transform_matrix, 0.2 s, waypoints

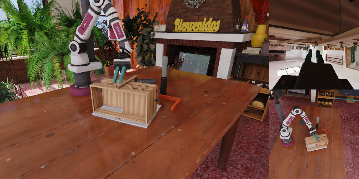R 427 -42 183, 57 -71 -41, 79 61 4, 14. Camera 954 -446 395, -67 65 -36, 69 72 -1
matrix: -0.221 0.793 0.568 0.427 0.350 0.608 -0.713 -0.042 -0.910 0.042 -0.412 0.183; gripper: 0.014

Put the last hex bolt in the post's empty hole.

matrix: -0.221 0.794 0.566 0.407 0.350 0.606 -0.714 -0.016 -0.910 0.041 -0.412 0.194
